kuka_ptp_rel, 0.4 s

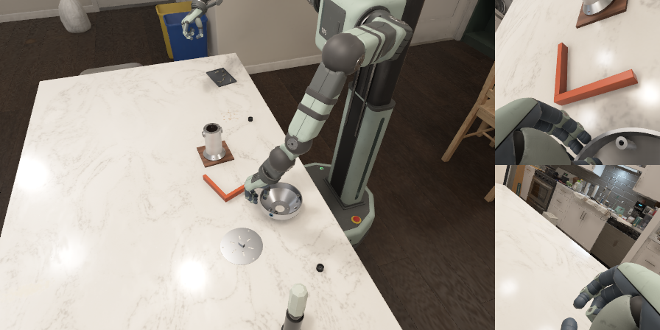R joints 137 68 26 95 15 -28 -61, 534 -320 1029, 0 45 -89, 93 34 17, 6, tips 14 26 90, 15 53 92, 6 37 62, -9 34 55. L joints 111 32 -4 89 -16 -9 -60, 490 340 808, -19 8 -98, -83 53 20, 15, tips 13 -25 104, 18 -54 105, 4 -52 105, -10 -48 102. Torso joints 764. Base. Camera 733 978 1613, -22 -68 -70, -95 31 -1

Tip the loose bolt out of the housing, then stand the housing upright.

L: GRIP(32.0)
L: SET_thumb({thumb_x 0.0, thumb_y 3.7, thumb_z 0.1})
L: SET_middle({middle_x 0.0, middle_y -4.7, middle_z -0.1})
L: SET_ring({ring_x 0.0, ring_y -9.1, ring_z 0.0})
